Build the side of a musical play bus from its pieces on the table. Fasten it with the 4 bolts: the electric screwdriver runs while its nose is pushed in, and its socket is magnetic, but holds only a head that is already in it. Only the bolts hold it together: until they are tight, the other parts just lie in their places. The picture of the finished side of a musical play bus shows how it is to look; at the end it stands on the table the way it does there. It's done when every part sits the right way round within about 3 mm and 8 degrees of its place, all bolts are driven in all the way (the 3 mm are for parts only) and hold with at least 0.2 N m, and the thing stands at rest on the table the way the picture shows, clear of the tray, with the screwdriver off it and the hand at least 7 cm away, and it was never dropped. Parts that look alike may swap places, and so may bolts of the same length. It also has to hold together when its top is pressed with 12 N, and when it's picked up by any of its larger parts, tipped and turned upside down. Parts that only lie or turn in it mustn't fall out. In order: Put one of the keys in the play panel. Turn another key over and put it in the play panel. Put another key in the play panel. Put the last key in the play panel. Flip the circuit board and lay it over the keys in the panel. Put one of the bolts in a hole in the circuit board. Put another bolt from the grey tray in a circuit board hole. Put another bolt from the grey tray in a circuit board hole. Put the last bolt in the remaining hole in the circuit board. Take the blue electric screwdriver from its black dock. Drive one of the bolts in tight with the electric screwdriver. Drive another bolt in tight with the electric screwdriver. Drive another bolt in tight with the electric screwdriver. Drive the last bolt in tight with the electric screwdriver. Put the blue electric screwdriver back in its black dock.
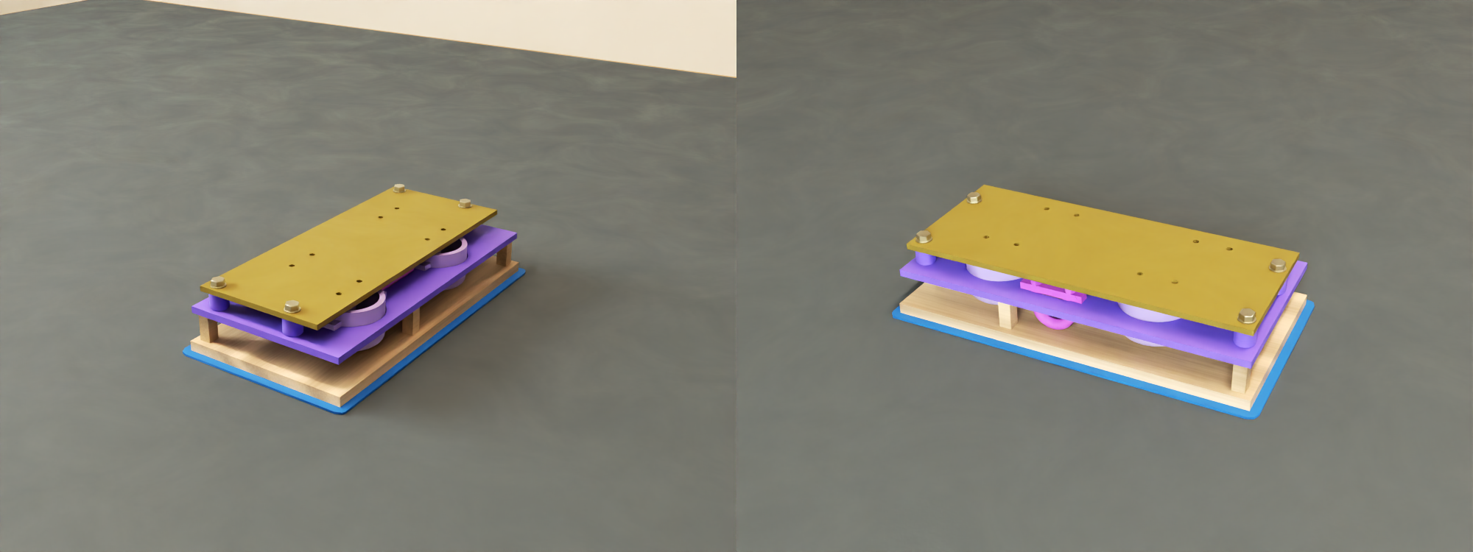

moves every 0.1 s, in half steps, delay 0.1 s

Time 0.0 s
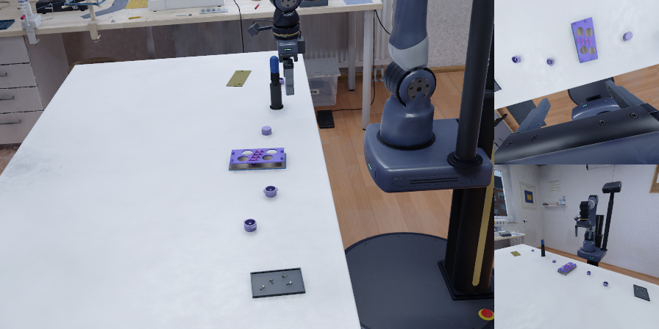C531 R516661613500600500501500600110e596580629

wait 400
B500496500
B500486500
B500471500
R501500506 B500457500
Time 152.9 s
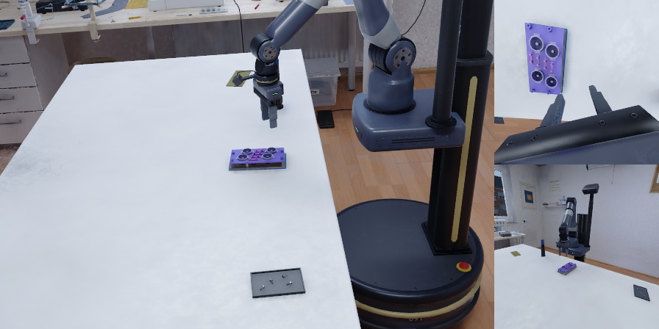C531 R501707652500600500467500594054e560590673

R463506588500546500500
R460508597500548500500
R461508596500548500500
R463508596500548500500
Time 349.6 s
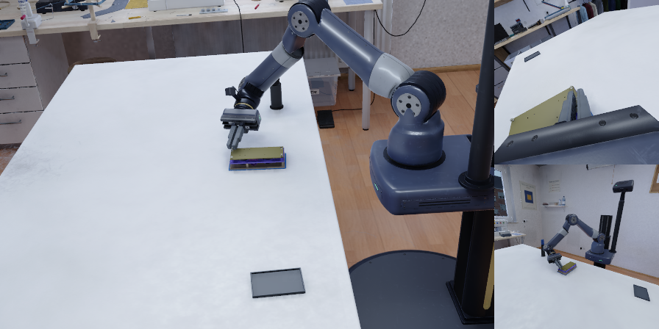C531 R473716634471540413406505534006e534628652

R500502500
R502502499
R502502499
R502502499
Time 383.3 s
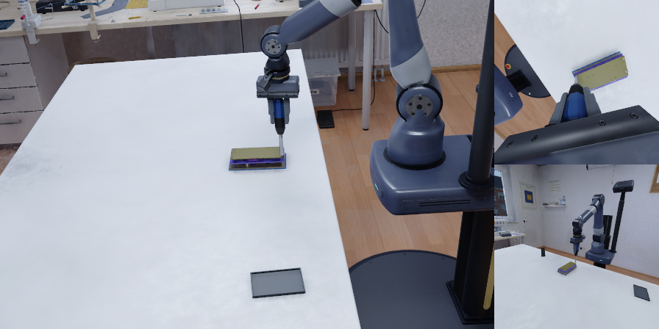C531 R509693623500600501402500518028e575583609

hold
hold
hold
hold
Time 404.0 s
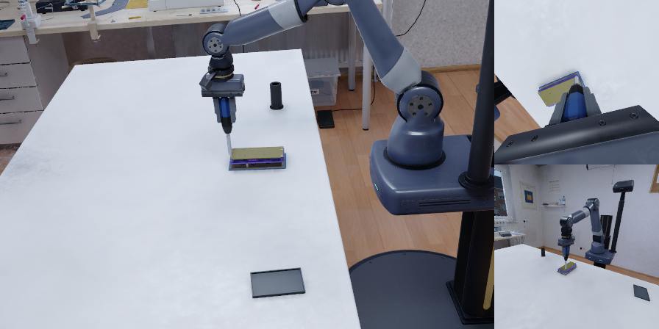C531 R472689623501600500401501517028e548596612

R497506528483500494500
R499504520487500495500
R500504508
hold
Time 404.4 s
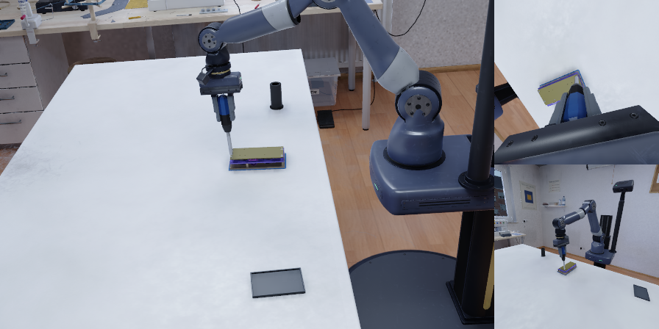C531 R471691629505599488402508517028e544600617

R502500499
R502500499
R502500499
R502500500
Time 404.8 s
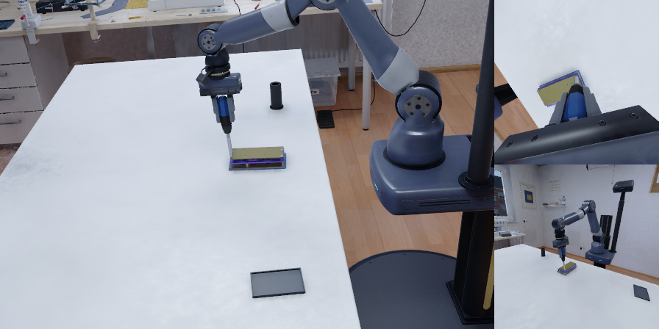C531 R471692629506599487402508517028e544600618

R502500500
R502502500
R502502500
R502504500
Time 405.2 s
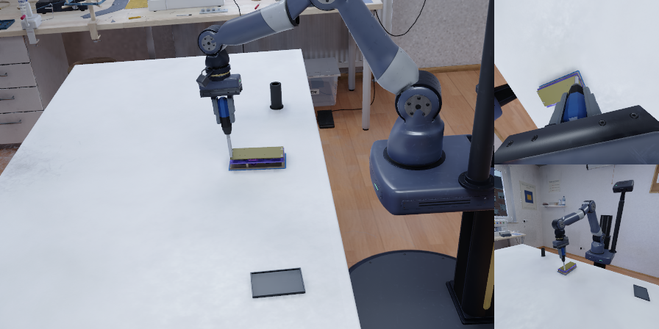C531 R471693629506599487402508517028e543600618

R502506500
R502506500
hold
hold
hold
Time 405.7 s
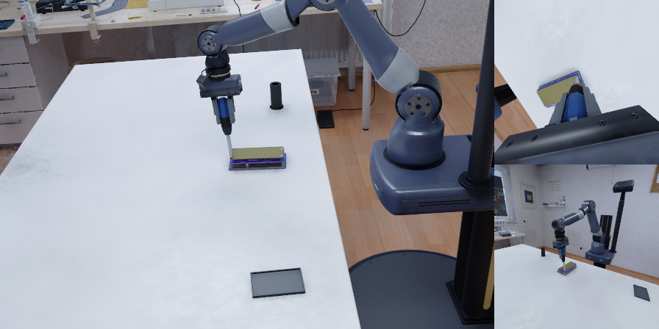C531 R471693629506599487402508517028e543600618

R502504499504500501500
R504504493507500504500
R507502489511500505500
R507502489513500505500
R507504489511500505500
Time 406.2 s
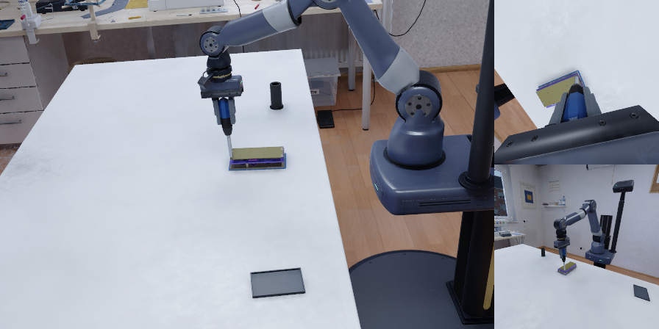C531 R472693628504600492402505517028e545599616

R507504489511500505500
R506504491509500504500
hold
hold
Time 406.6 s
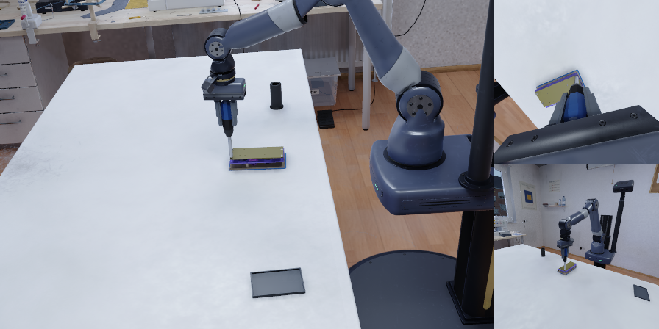C531 R473693626500600500401500517028e548596613

R502506499500500498500
R502504499
hold
hold
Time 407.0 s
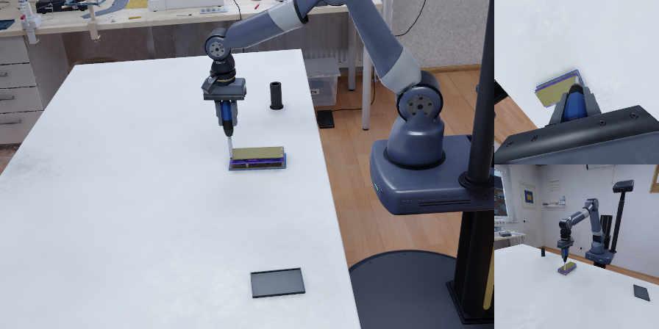C531 R473693625500600500401500517028e548596612

hold
R502508499
R502510499
R502510499
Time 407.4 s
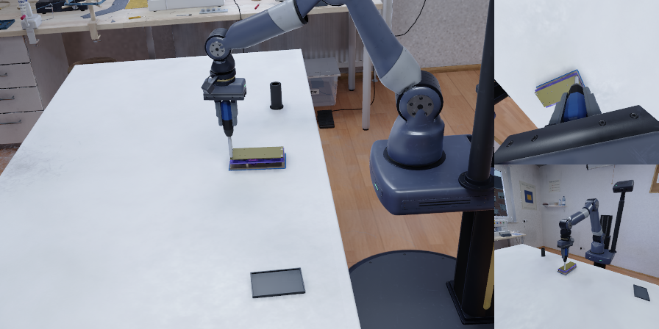C531 R473693625500600500402500517028e548596612

R502510499
R502510499
R504510501
R502512500
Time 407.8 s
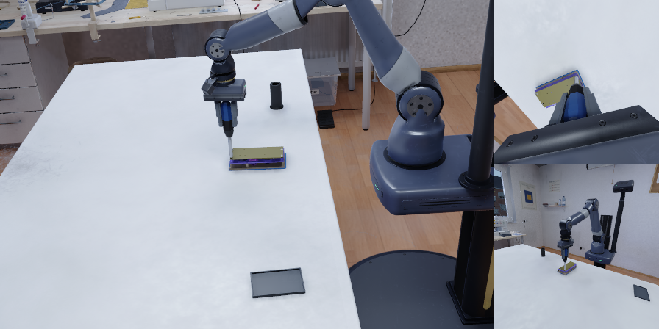C531 R473693625500600500402500517028e547596612

hold
R502512499
hold
hold
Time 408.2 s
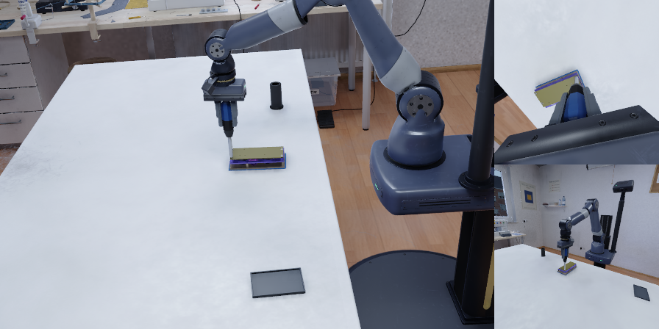C531 R473693625500600500401500516028e547597613

hold
R502512500
hold
hold
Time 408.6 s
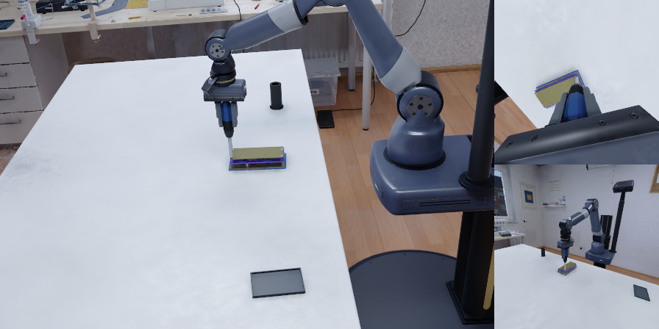C531 R473693625500600500402500517028e547597613

R502512500
hold
hold
R502512500
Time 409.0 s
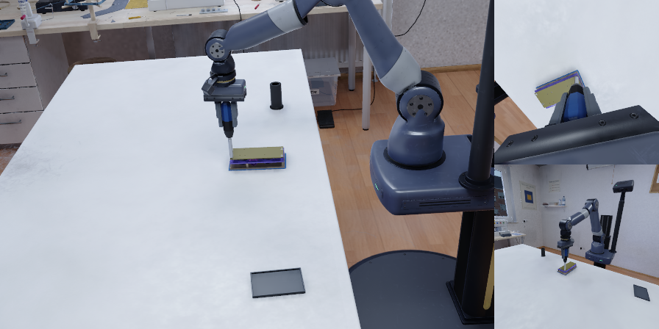C531 R473693625500600500402500517028e547597613

hold
hold
R502512500
hold
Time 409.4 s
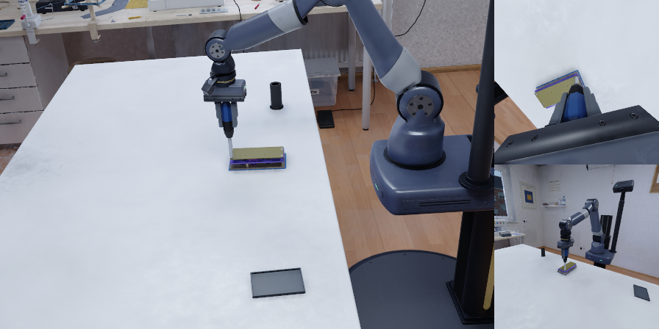C531 R473694625500600500402500517028e547597613

hold
R502514500
hold
R502512500
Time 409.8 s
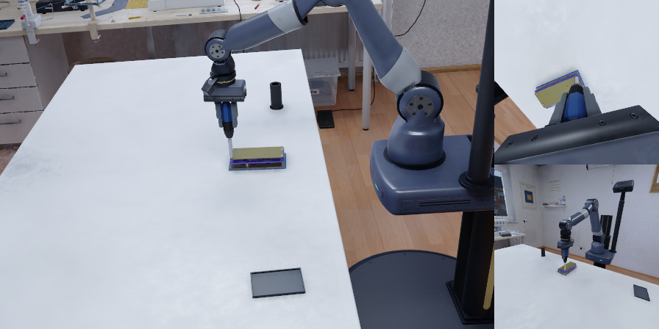C531 R473694625500600500402500517028e547597613

hold
hold
hold
hold
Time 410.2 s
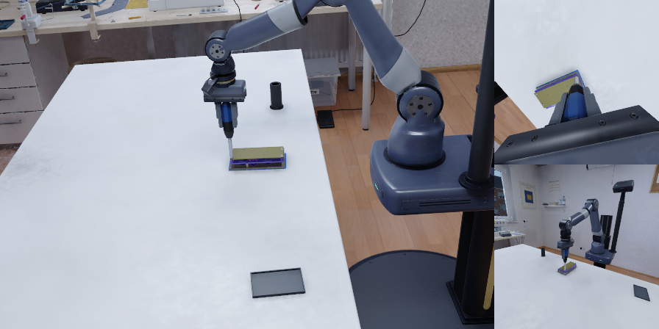C531 R473694625500600500402500517028e547597613

R502512500
hold
hold
hold
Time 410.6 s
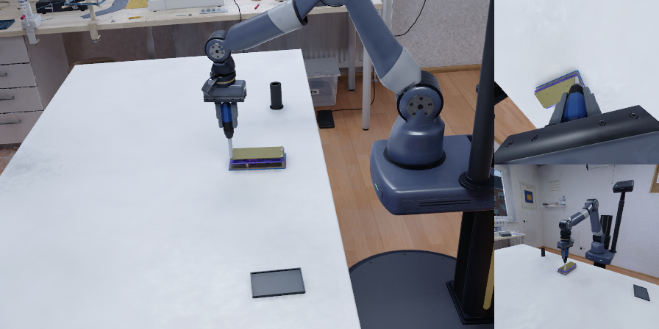C531 R473694625500600500402500517028e547597613

hold
hold
hold
R502512500
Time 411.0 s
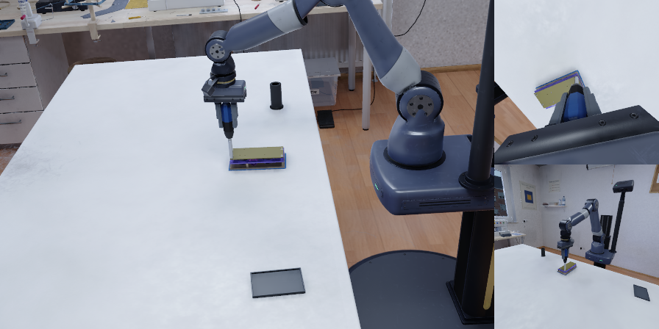C531 R473694625500600500402500517028e547597613

hold
hold
R502512500
hold
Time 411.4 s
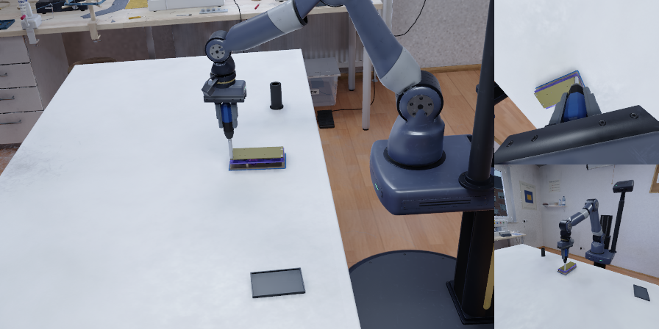C531 R473694625500600500402500517028e547597613

R502514500
hold
R502512500
hold
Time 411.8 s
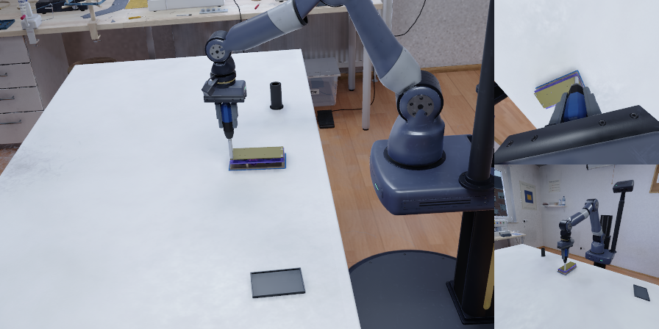C531 R473694625500600500401500517028e547597613

hold
hold
hold
hold
R502514500
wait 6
R503510503498500500500
R503506507494500501500
R503504513487500501500
R502500517484500500500
R503502521479500501500
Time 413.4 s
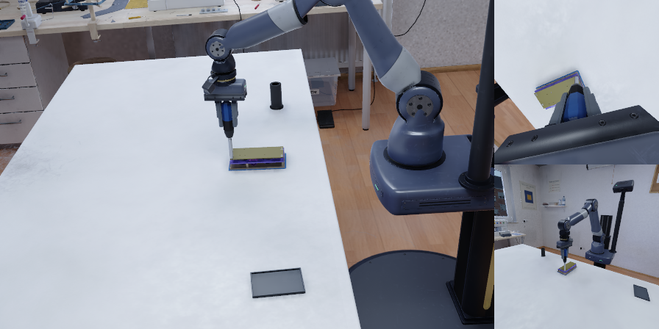C531 R473694627500600495401501517028e547597614

R503506523475500500500
R502508525473500500500
R503508523475500500500
R503510523475500502500
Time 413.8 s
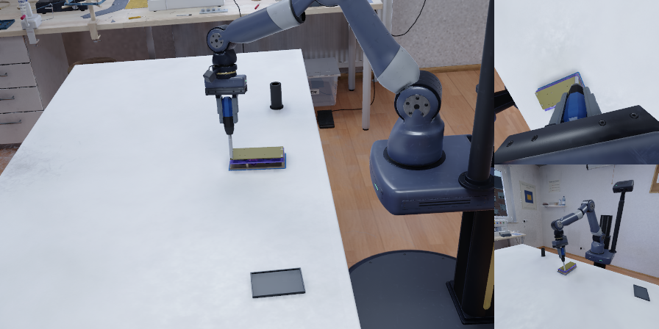C531 R473694632499597476401503517028e546599622

R503510523475500502500
R501508521477500501500
R502500517484500500500
R504486509496500499500
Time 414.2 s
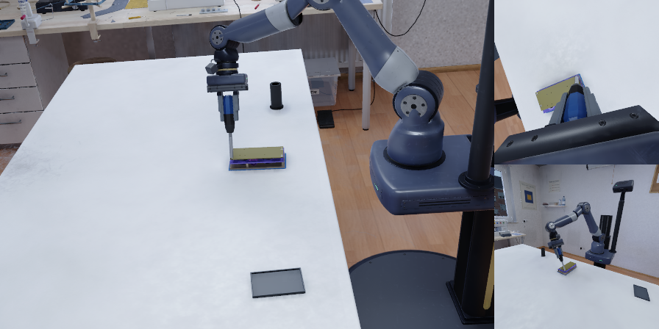C531 R473695636498590457401506516028e543604630

R504470501509500496500
R502464492528500496500
R499466485542500496500
R500476482548500497500
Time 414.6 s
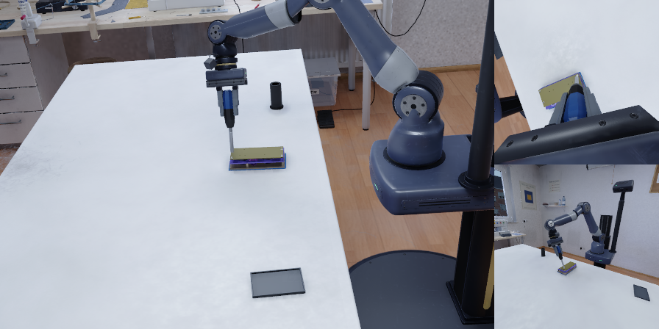C531 R473692637500592460402507516028e544602628

R499488485547498501500
R500498490536498502500
R500502492522500503500
R501500496510500502500
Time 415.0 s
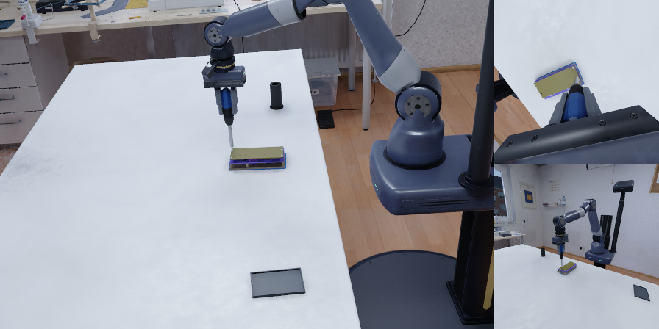C531 R473688634501600496401502517028e548597617

hold
R502498500
hold
hold
hold
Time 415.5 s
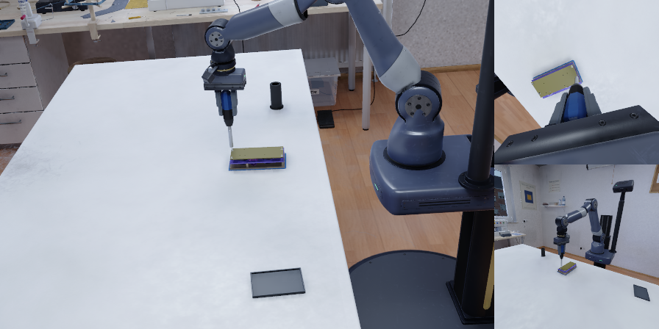C531 R473689633500600500401500517028e549596616

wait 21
R502498500
R503502505
R504508509
R504508509
R503506507
R503502505
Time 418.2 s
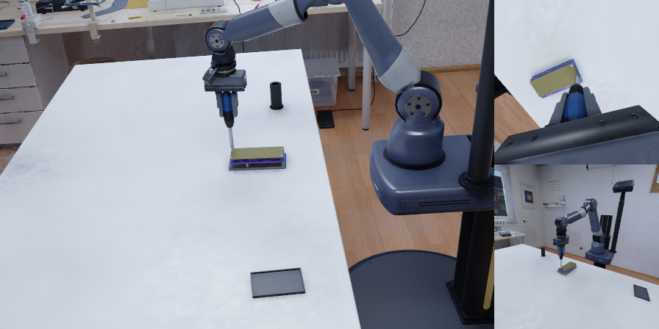C531 R473690635500600500401500517028e548596616

R503500503
R504500501
R502500500
R502500500
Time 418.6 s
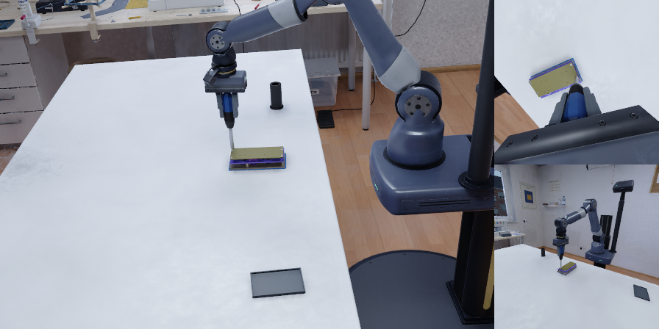C531 R473691635500600500401500517028e548597617

hold
R502500499
R502502500
R502502500
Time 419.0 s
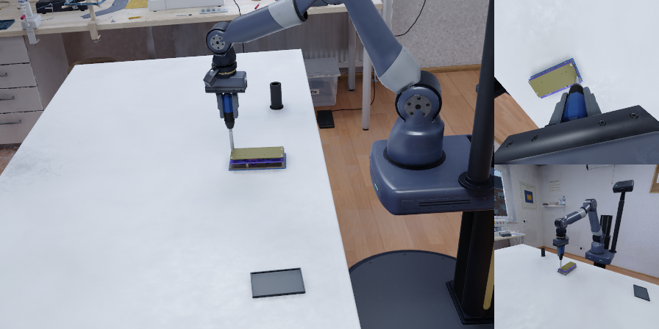C531 R473692635500600500401500517028e548597617

R502504500
R502506500
R502508500500500498500
R502508500
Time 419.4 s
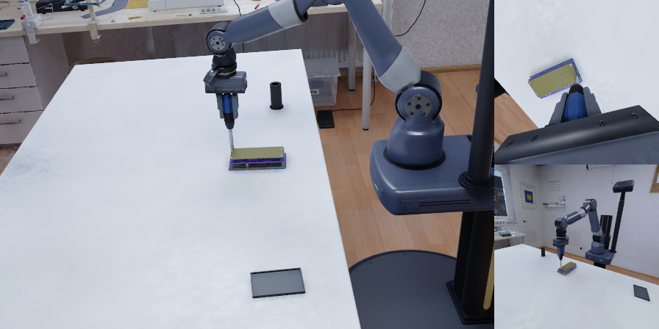C531 R473692635500600500401500517028e548597617

hold
R504506499
hold
hold
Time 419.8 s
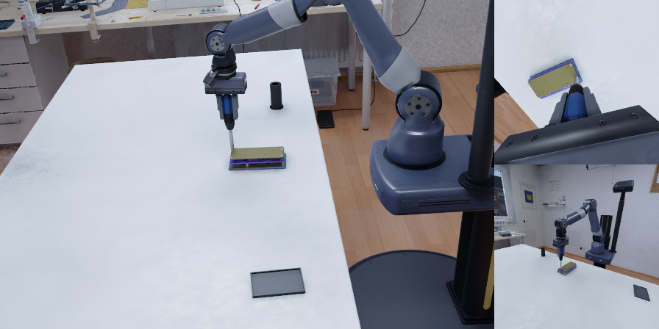C531 R473693635500600500401500517028e547597617

hold
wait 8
R502508500
R502510500
R502510500
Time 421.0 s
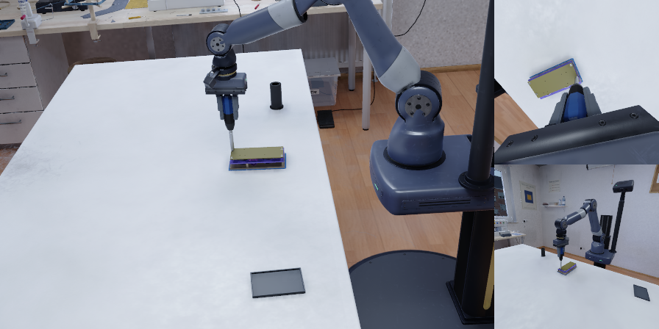C531 R473693635500600500401500517028e547597617

hold
R502510500
R502512500
hold
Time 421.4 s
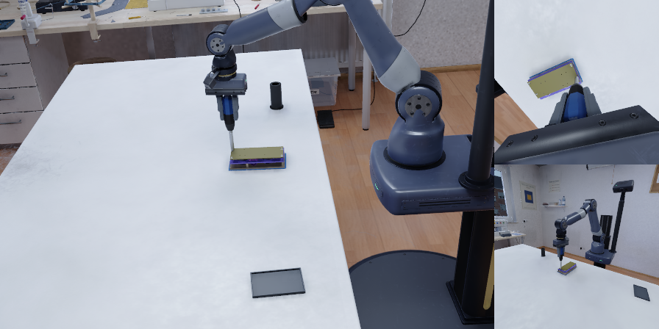C531 R473693635500600500401500517028e547597617

hold
R502512500
hold
hold
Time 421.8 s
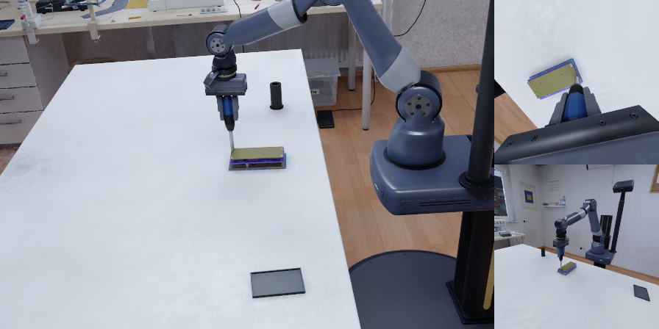C531 R473693635500600500401500517028e547597617

R502512500
hold
hold
R502514500
